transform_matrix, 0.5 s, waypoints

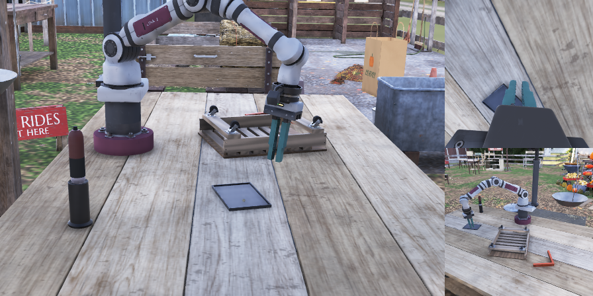R 408 -292 73, -12 1 -99, 84 -53 -10, 10. Camera 271 -1607 475, 1 96 -28, 100 0 2
matrix: 0.527 0.842 -0.117 0.408 0.848 -0.529 0.007 -0.292 -0.056 -0.103 -0.993 0.073; gripper: 0.010

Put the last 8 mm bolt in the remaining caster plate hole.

matrix: 0.151 0.989 0.009 0.332 0.986 -0.151 0.077 -0.423 0.078 -0.003 -0.997 0.046
